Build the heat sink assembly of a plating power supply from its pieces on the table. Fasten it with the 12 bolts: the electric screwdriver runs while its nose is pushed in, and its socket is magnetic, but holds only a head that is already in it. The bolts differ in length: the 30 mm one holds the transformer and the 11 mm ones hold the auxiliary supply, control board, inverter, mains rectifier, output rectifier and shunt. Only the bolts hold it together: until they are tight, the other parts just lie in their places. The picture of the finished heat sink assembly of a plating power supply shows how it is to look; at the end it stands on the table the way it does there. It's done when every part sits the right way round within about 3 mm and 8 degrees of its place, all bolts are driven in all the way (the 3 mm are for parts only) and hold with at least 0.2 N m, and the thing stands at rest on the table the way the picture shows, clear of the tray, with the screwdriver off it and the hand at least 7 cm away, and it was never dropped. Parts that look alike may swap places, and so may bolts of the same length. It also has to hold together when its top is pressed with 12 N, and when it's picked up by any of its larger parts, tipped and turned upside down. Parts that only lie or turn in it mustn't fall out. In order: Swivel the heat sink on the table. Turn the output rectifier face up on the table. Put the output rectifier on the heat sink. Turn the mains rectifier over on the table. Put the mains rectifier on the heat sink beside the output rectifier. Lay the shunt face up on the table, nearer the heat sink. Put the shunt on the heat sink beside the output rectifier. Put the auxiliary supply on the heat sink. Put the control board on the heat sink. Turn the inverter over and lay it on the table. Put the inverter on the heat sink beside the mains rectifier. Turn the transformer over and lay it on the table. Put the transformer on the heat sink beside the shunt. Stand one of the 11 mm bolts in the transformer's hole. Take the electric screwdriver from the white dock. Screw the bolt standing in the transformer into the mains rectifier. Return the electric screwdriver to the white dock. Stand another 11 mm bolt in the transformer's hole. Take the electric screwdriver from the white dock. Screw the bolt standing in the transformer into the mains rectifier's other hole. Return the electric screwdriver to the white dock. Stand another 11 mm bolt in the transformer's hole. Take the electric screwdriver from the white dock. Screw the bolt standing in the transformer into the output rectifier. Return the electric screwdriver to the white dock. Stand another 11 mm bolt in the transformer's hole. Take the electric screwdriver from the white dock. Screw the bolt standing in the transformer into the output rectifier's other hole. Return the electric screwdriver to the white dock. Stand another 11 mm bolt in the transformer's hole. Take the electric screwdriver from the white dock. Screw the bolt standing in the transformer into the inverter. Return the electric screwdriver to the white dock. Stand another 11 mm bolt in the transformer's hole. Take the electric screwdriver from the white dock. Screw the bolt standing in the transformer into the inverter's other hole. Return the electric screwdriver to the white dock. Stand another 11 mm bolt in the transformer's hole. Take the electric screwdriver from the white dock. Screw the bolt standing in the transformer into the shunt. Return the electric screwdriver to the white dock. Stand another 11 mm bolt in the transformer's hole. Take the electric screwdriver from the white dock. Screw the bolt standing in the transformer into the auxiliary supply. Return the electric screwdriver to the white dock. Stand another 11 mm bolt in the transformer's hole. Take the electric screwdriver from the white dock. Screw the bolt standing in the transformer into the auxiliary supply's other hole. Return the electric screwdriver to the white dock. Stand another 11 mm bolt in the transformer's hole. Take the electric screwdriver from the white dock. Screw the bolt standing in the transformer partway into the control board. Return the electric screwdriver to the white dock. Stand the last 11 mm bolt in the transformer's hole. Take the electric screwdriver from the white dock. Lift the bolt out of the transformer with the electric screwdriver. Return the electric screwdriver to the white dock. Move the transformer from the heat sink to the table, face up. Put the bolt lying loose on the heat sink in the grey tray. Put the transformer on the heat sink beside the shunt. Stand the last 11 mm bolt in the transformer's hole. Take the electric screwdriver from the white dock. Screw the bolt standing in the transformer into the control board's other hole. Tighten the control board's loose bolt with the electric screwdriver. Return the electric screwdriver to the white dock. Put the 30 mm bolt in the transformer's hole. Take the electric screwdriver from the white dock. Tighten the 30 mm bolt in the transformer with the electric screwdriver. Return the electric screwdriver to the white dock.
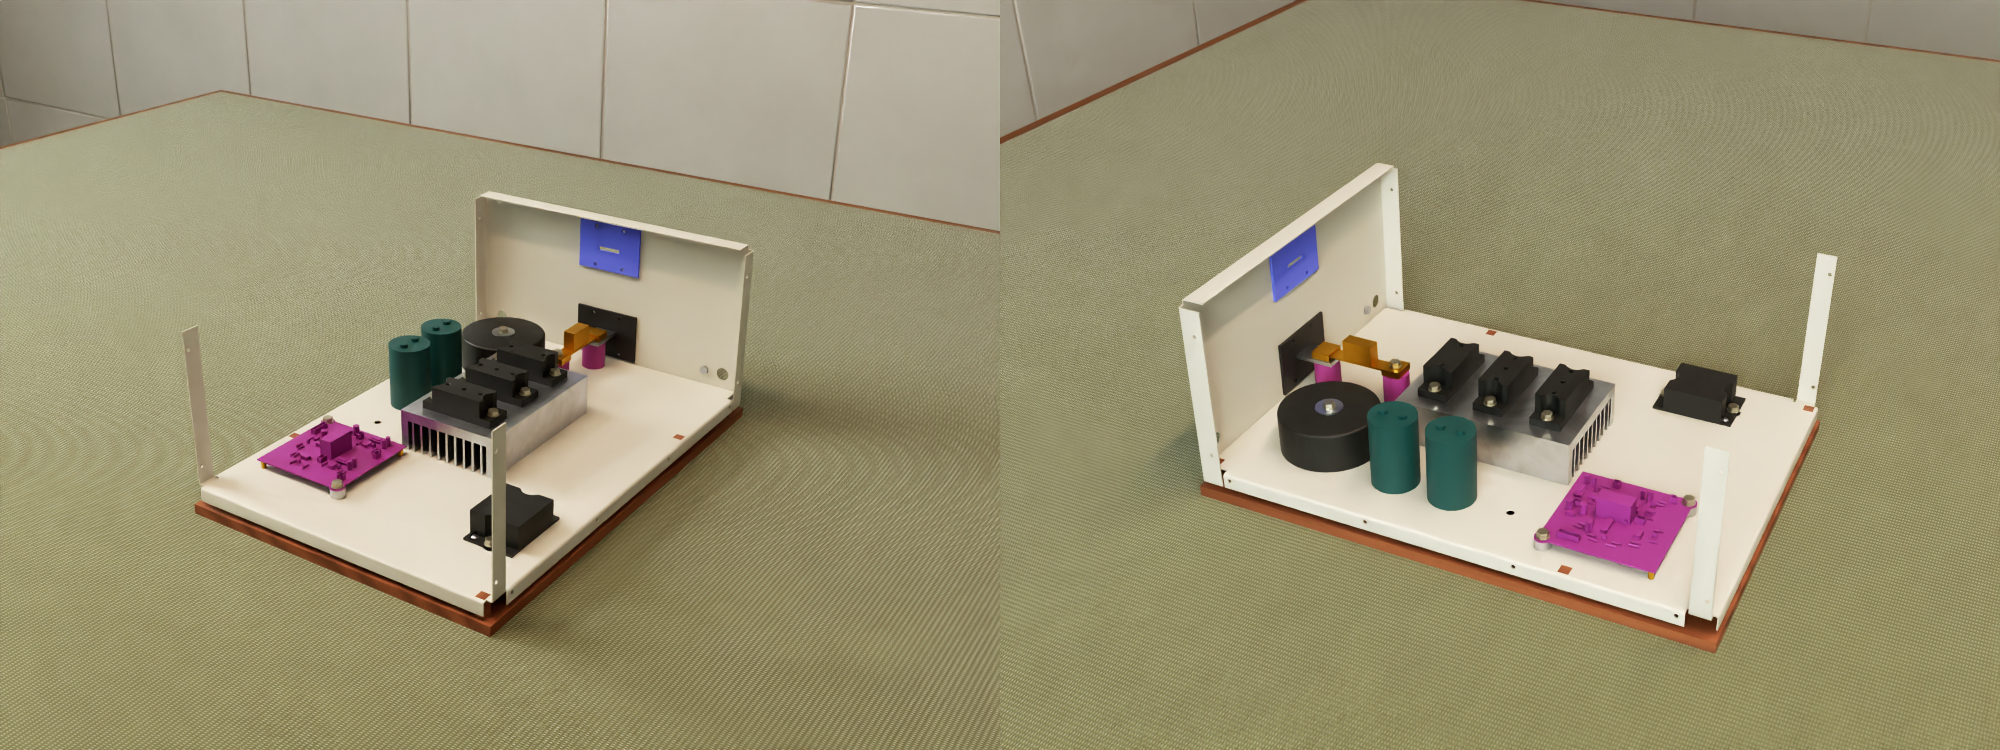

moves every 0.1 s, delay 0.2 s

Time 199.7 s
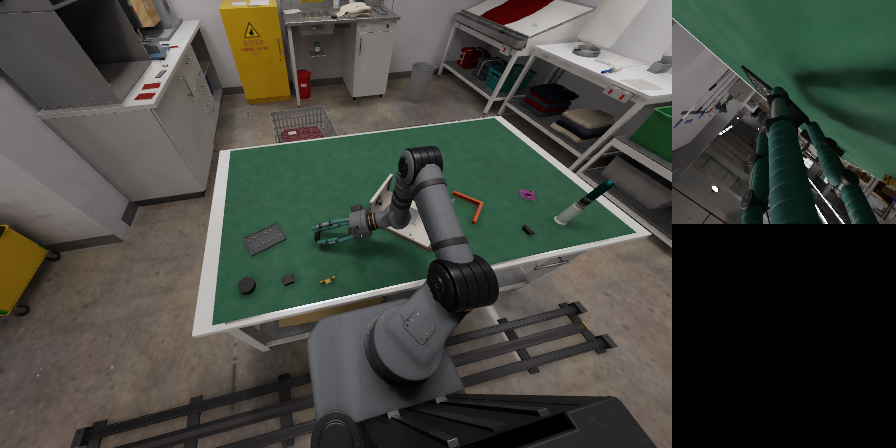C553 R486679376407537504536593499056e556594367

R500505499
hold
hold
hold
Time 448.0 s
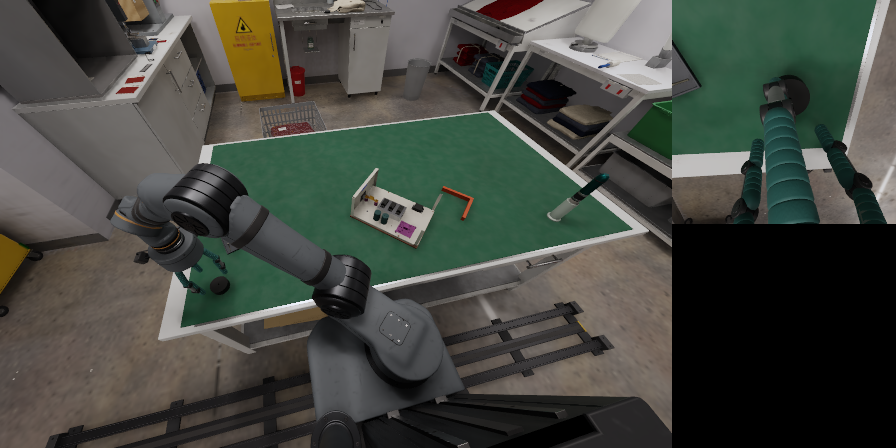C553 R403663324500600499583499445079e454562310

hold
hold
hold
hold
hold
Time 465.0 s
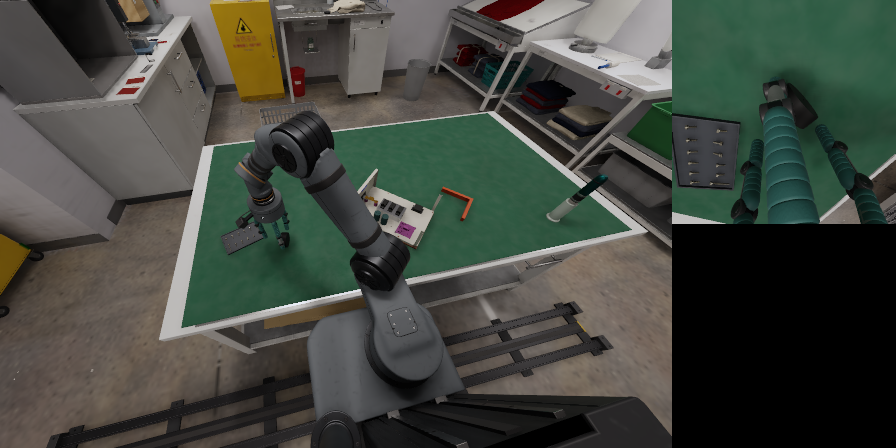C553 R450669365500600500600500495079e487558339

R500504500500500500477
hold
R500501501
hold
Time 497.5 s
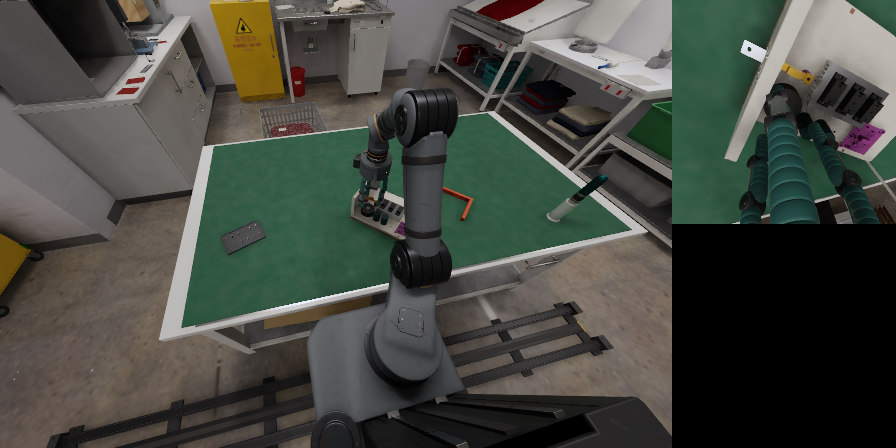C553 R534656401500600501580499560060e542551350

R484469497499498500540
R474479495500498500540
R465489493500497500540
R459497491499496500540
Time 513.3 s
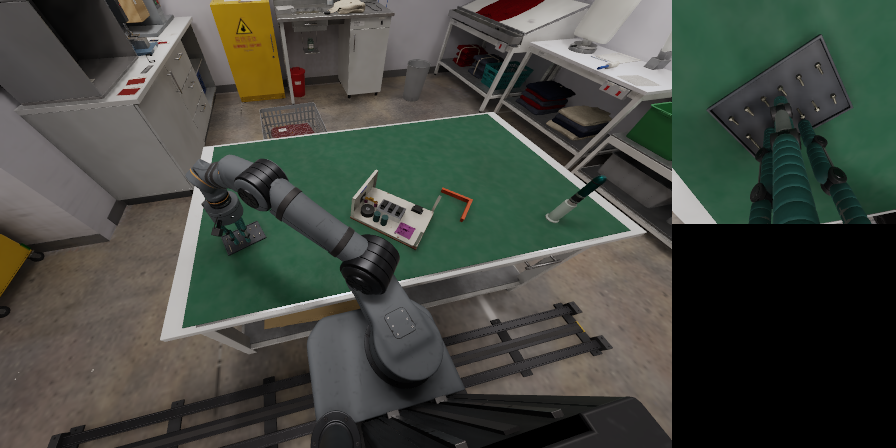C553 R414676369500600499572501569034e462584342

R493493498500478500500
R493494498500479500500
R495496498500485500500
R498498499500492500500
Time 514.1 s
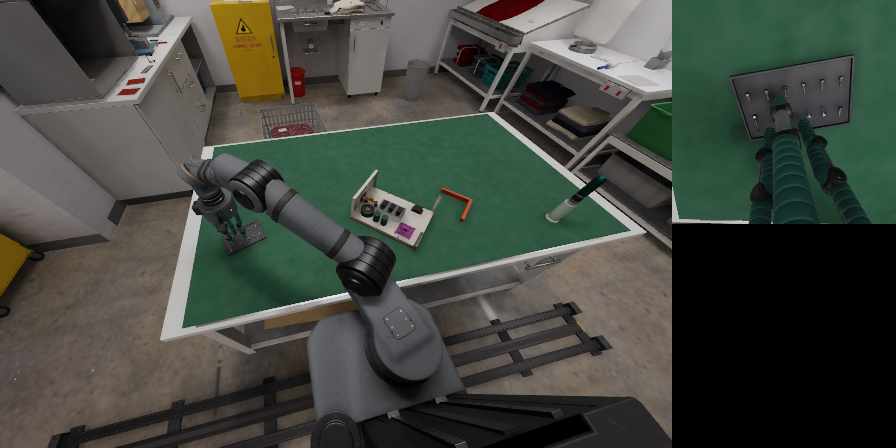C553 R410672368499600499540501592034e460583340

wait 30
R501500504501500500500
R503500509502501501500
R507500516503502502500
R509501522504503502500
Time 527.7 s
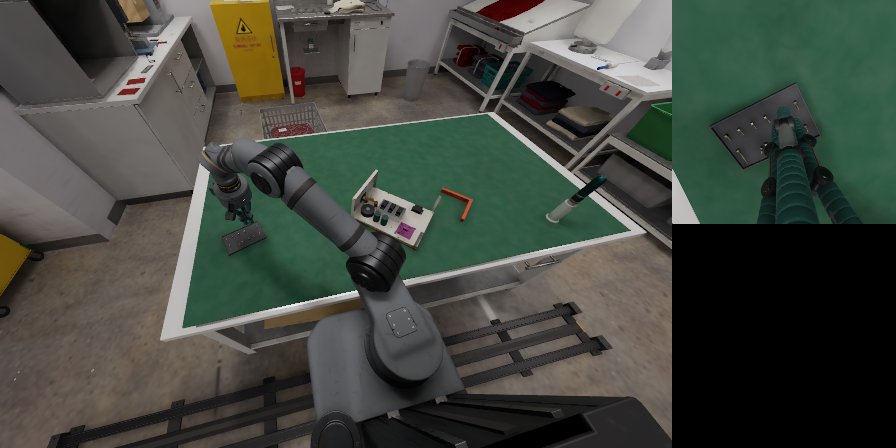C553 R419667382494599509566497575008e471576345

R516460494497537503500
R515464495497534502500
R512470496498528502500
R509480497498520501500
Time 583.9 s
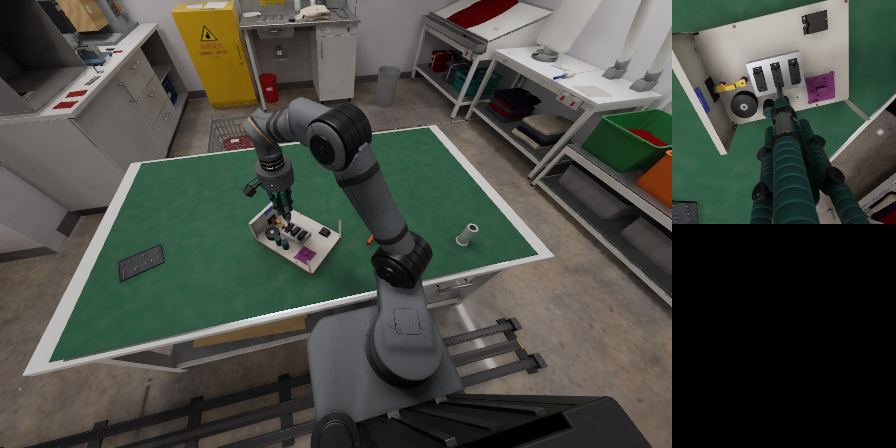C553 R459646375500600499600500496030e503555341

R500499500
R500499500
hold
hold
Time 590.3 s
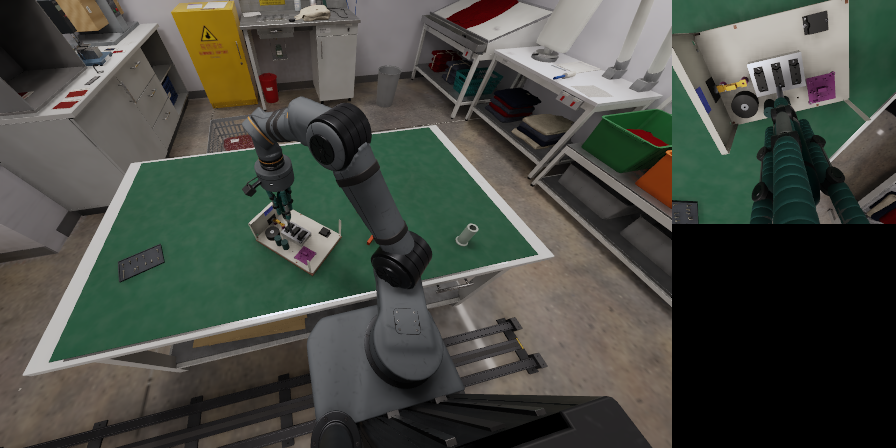C553 R459646376500600499600500496030e503555341

R500500500
R500501500
hold
R500499500
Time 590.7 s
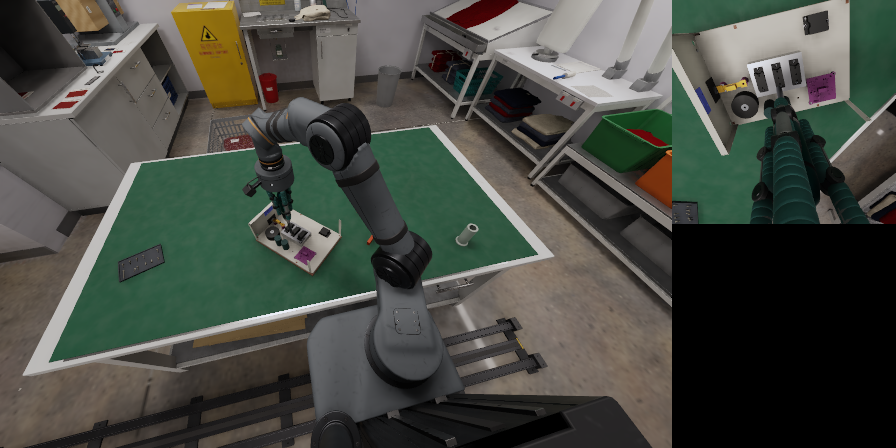C553 R459646376500600499600500496030e503555341

hold
hold
hold
hold
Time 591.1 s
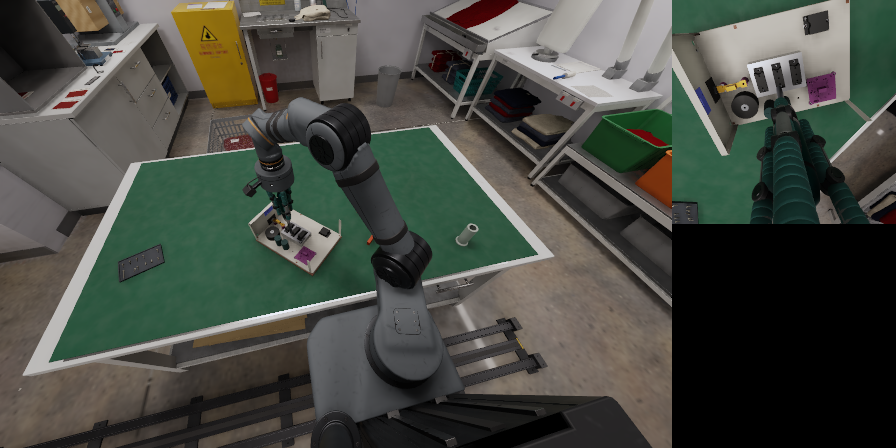C553 R459646376500600499600500496030e503555341

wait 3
R501498500
R501497499
R501498498
R501499498
hold
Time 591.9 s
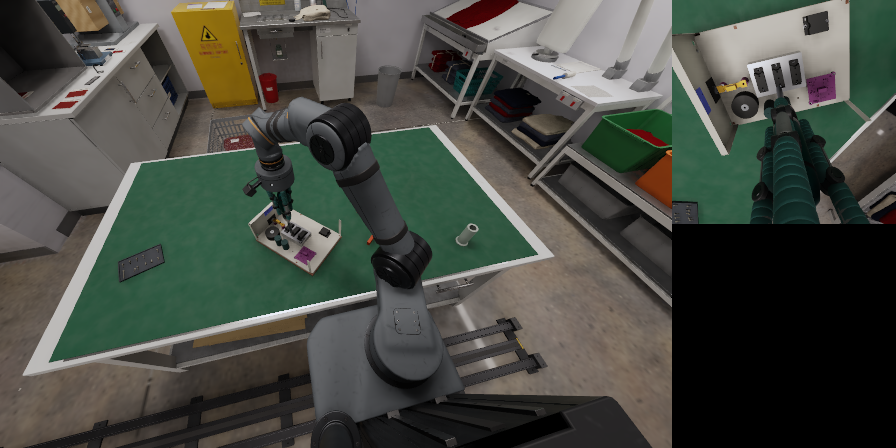C553 R459646376500600499600500496030e503555341

hold
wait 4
R500500499
hold
R500500500
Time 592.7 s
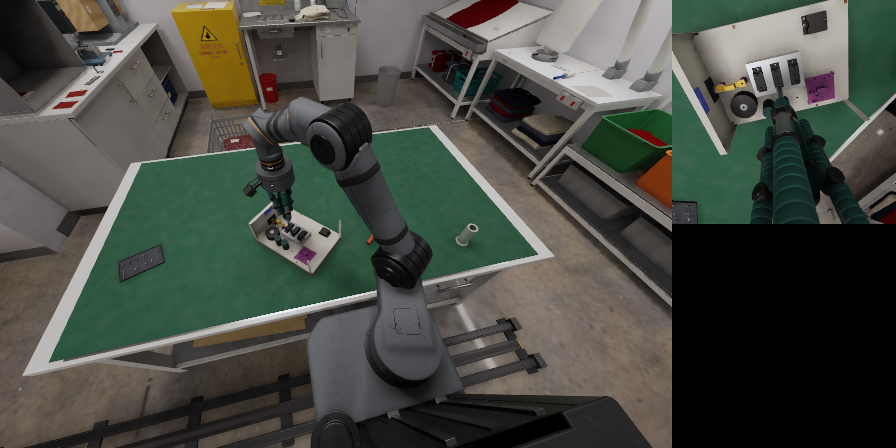C553 R460646375500600499600500496030e503555340

R500500500
R500501500
R500499500
hold
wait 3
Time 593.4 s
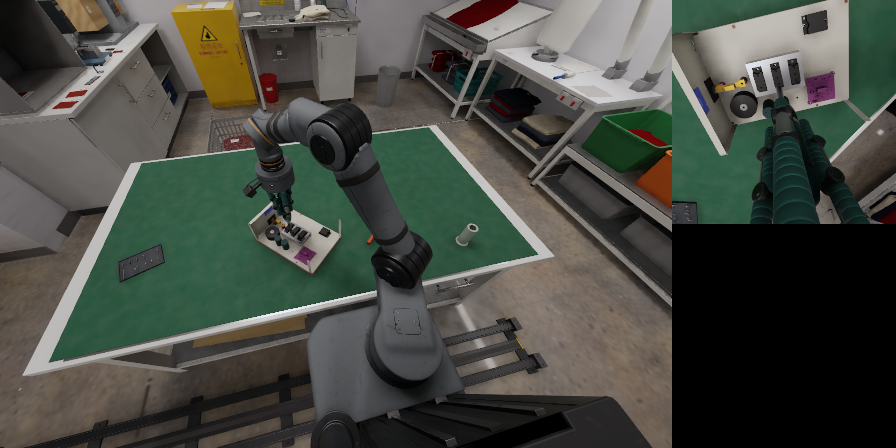C553 R460646375500600499600500496030e503555340

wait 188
R500497499
hold
R500498500
hold
hold
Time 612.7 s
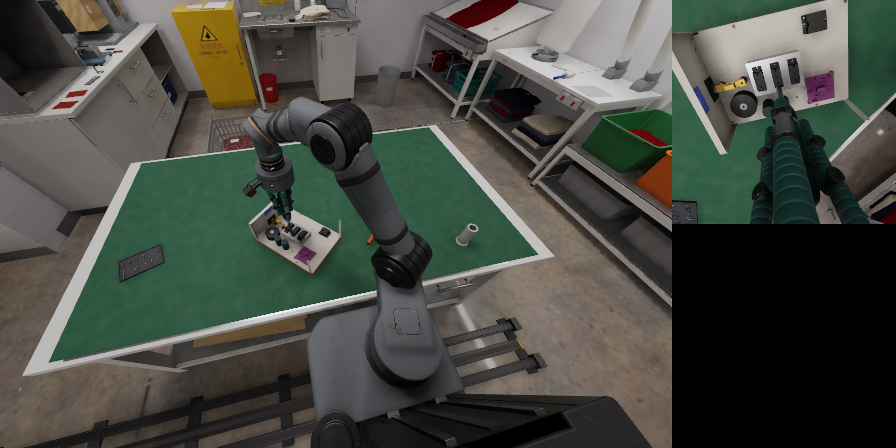C553 R460646375500600499600500496030e503555340

hold
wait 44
R501499499
hold
hold
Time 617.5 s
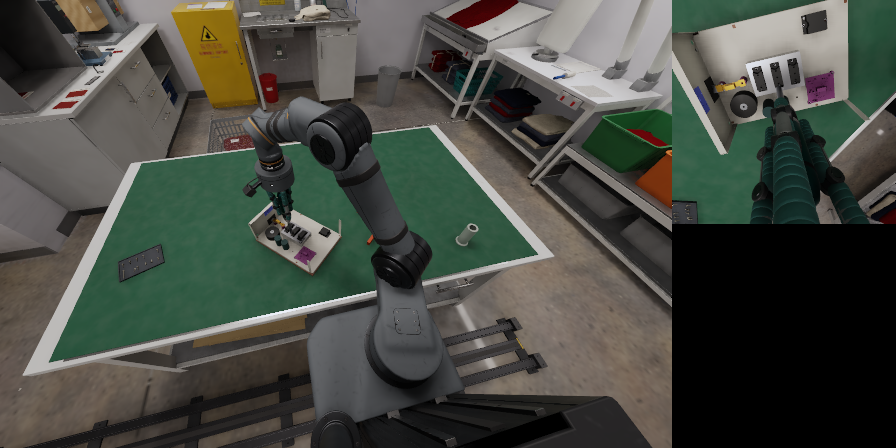C553 R460646375500600499600500496030e503555340

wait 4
R501500500
hold
R500500500
R500501500
hold
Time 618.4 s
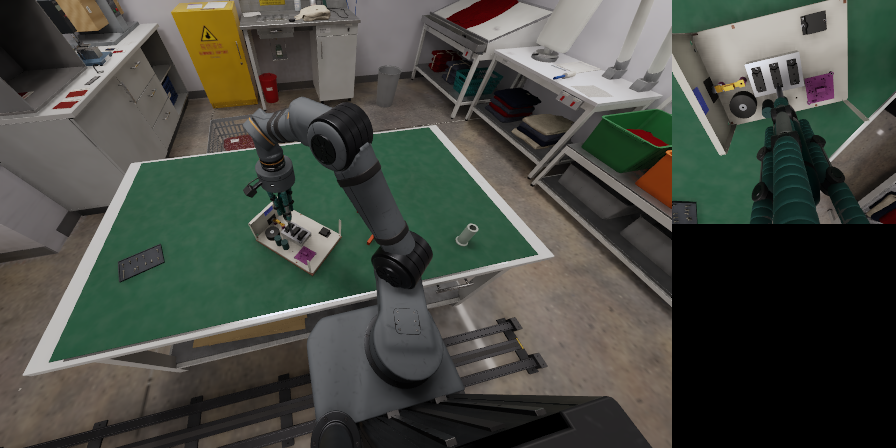C553 R460646375500600499600500496030e504554340

hold
R500500500
hold
R500500500
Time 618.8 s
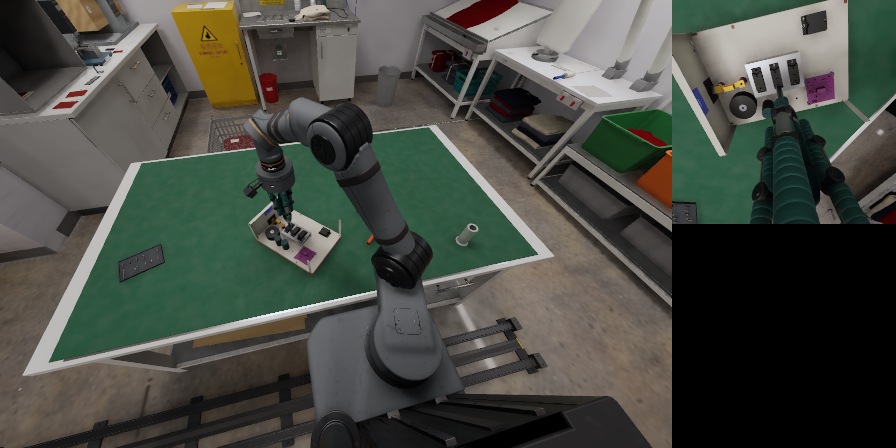C553 R460647375500600499600500496030e504555340

R500500500
R500501500
hold
R500500500
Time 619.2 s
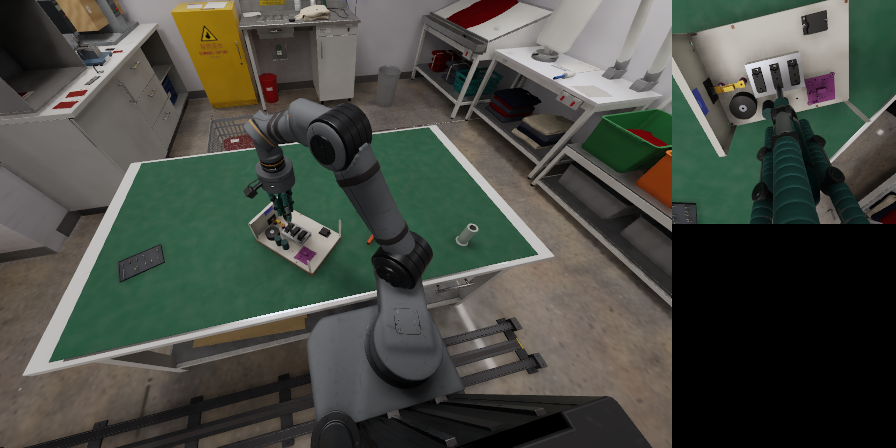C553 R460647375500600499600500496030e503555341

R501500500
R501501499
hold
R500500500
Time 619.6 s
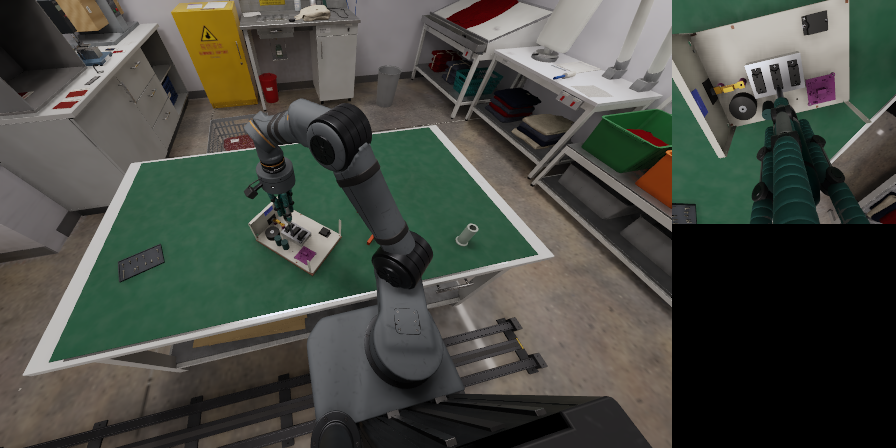C553 R460648375500600499600500496030e503555341

R500499500
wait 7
R500500500
R500502500
R500504500
hold
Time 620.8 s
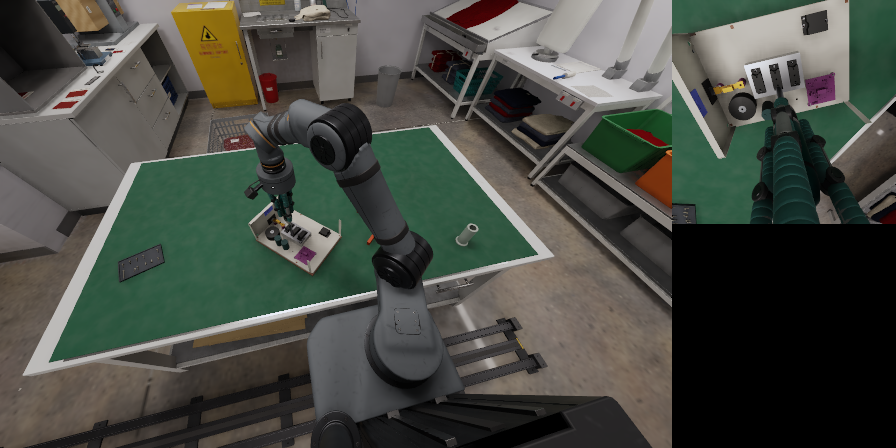C553 R460648375500600499600500496030e503555341

hold
R500503500
R500504500
hold
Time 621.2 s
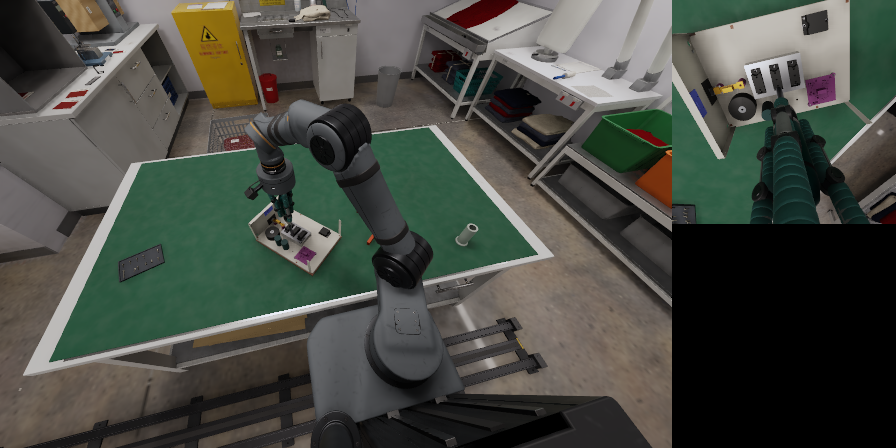C553 R460648375500600499600500496030e503555341

hold
hold
hold
R500504500
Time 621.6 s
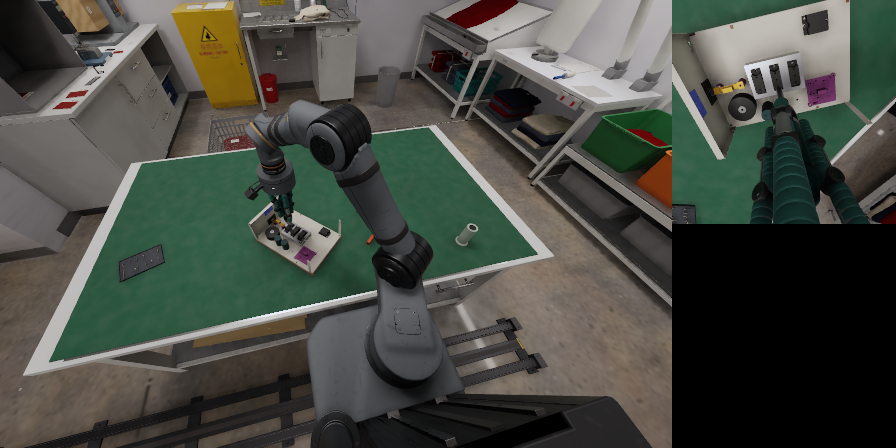C553 R460649375500600499600500496030e503555341

hold
hold
hold
R500504500
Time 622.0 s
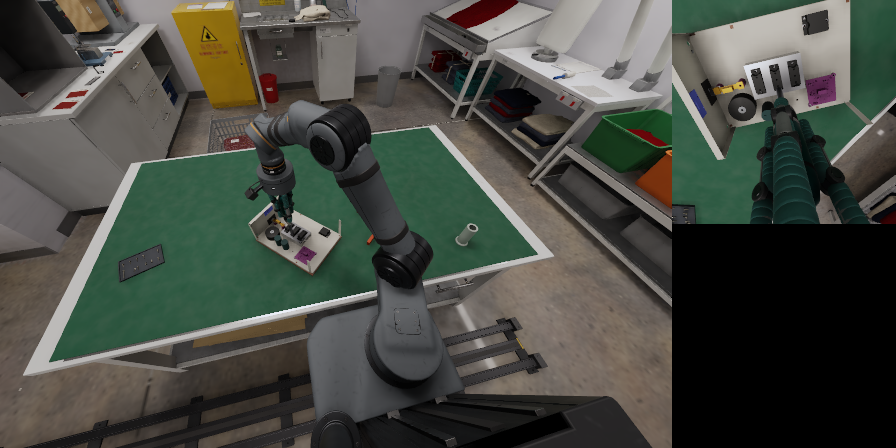C553 R460649375500600499600500496030e503555341

hold
hold
hold
hold
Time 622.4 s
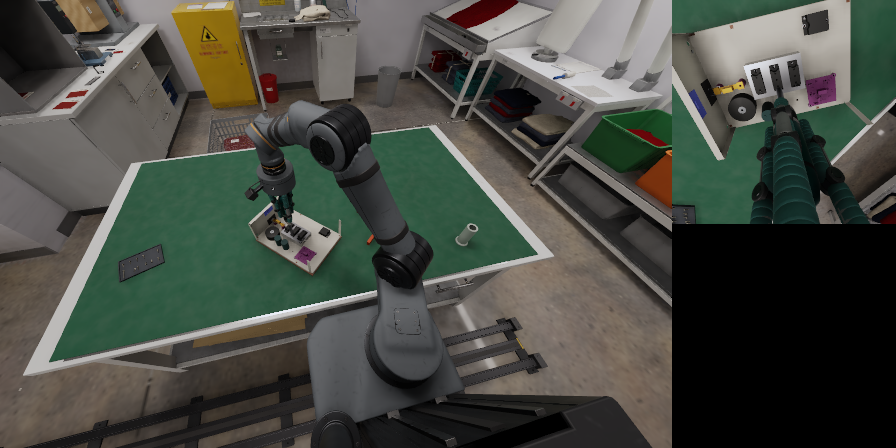C553 R460649375500600499600500496030e503555341

R500504501
hold
hold
R500504500
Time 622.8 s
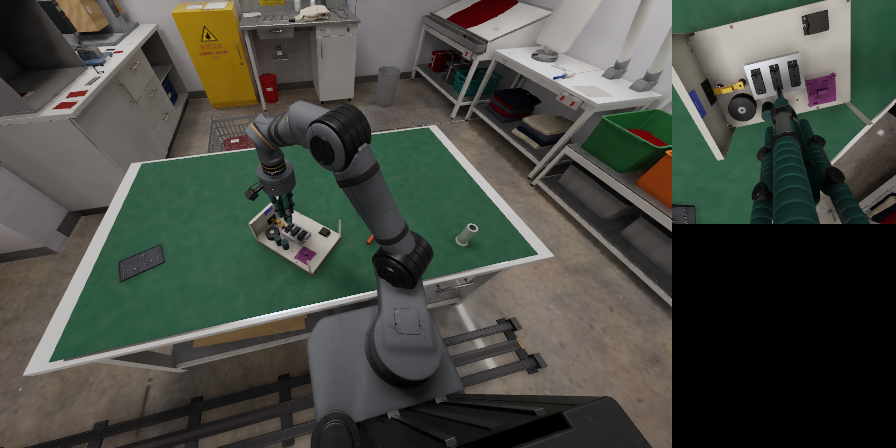C553 R460649375500600499600500496030e503555341

hold
hold
hold
hold
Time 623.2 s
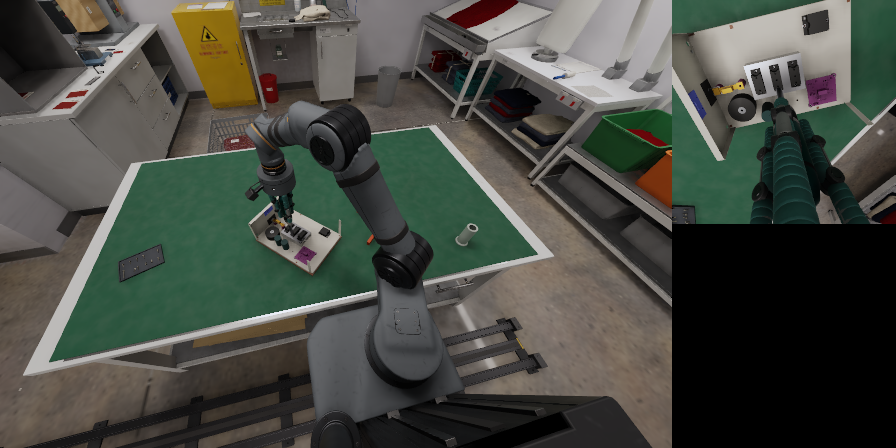C553 R460649375500600499600500496030e503556341

R500504500
hold
hold
hold
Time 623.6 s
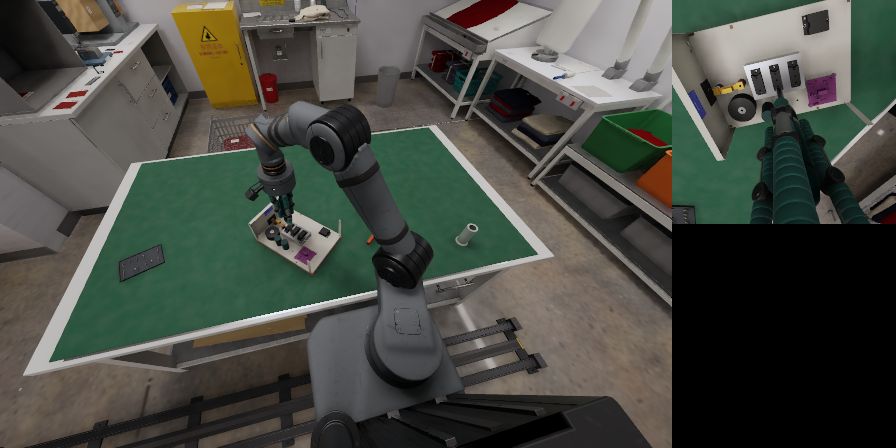C553 R460649375500600499600500496030e503556341

R500504500
hold
hold
hold
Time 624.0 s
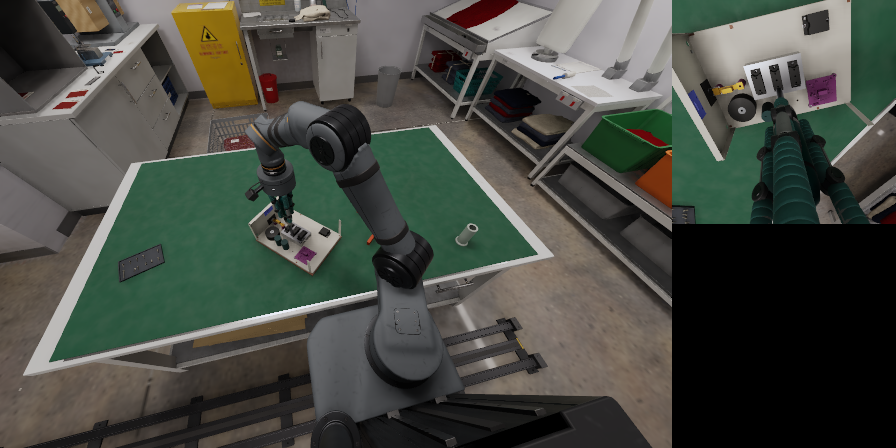C553 R460650375500600499600500496030e503556341

R500504501
hold
hold
hold
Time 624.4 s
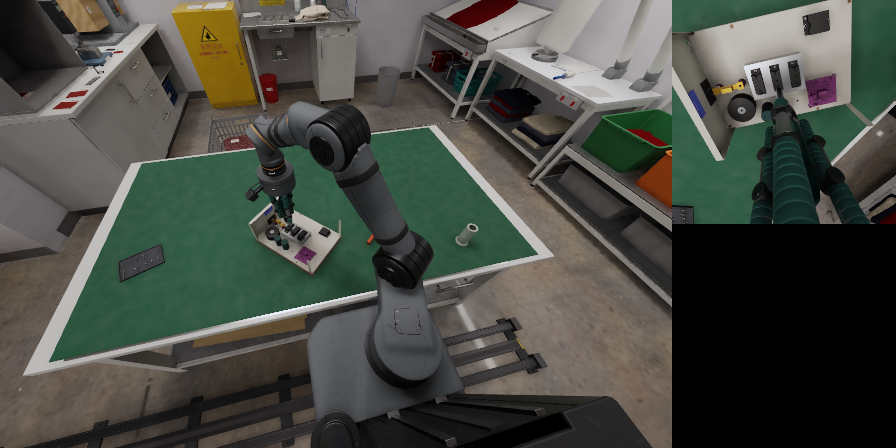C553 R460650375500600499600500497030e503556341

hold
Re486486494
hold
hold
R499503499
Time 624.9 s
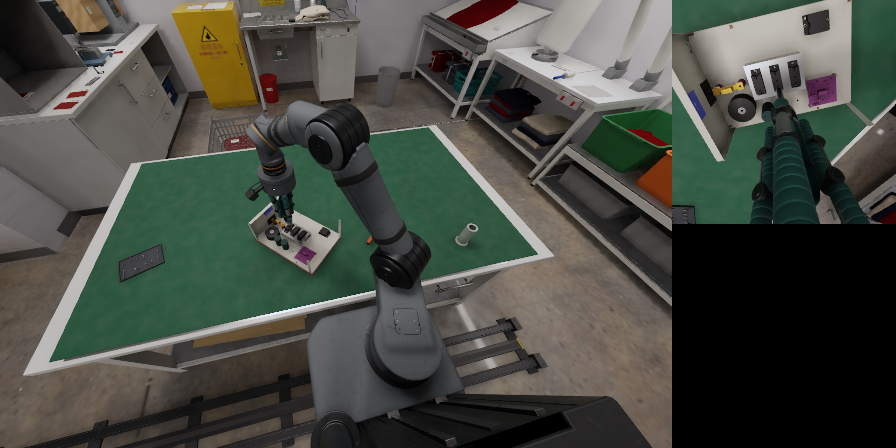C553 R459650376499600498600501496030e501554341

hold
hold
R500502500
R500500500
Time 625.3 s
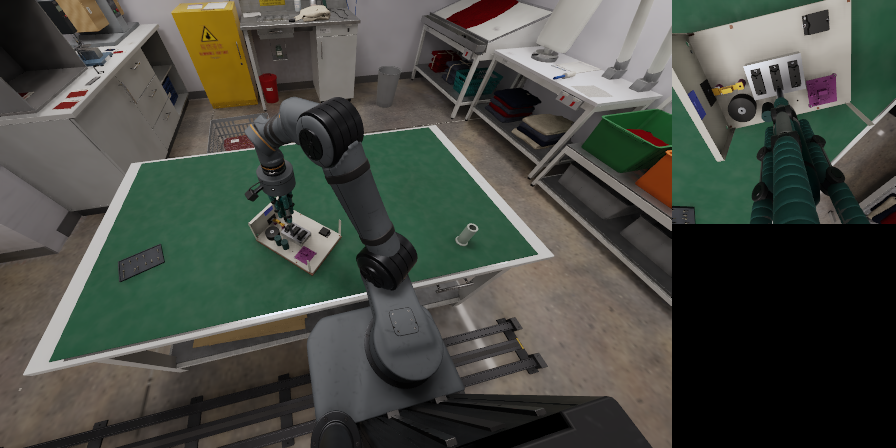C553 R460650375500600499600500496030e499552340

R500496500
R501491500
R505482500
R510474500
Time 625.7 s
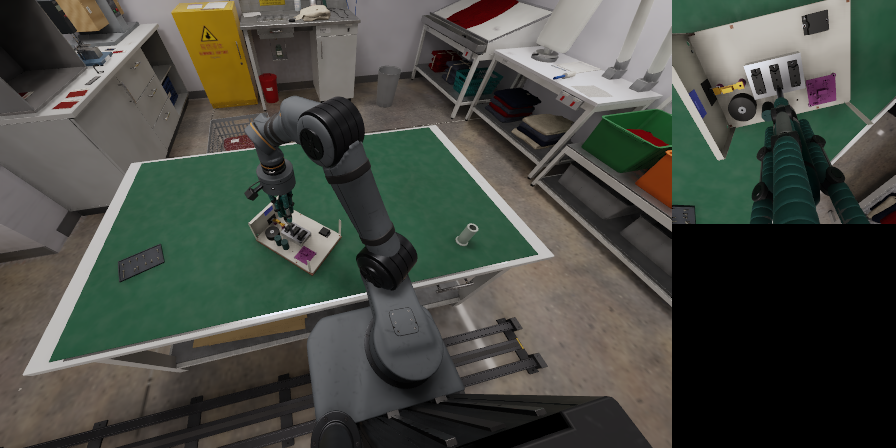C553 R460649375500600499600500496030e500552339

R519470501
R526467501
R532466500
R536466499
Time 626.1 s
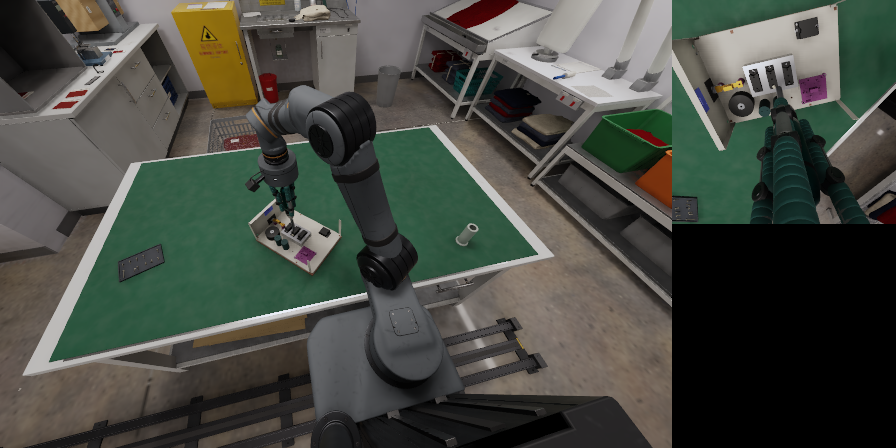C553 R464639375500600499600500497030e505548336

R539472499
R542479500
R546489500
R550496500
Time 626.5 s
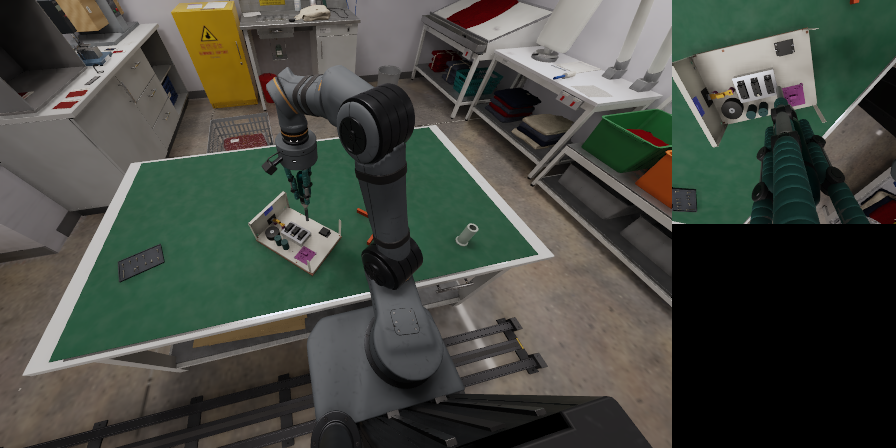C553 R479625375499600500600501497030e518543331

R551499500
R550499500
R550499499
R551499499
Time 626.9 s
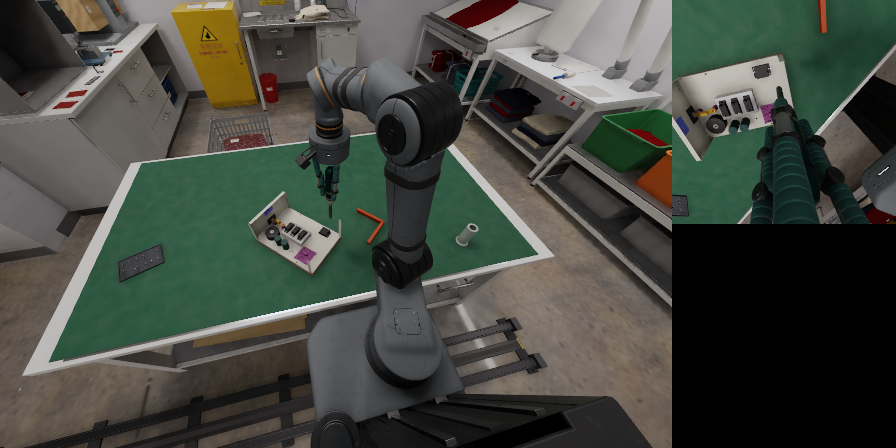C553 R500622375499600500600501497030e531541326

R551500499
R550500500
R550499500
R550500500
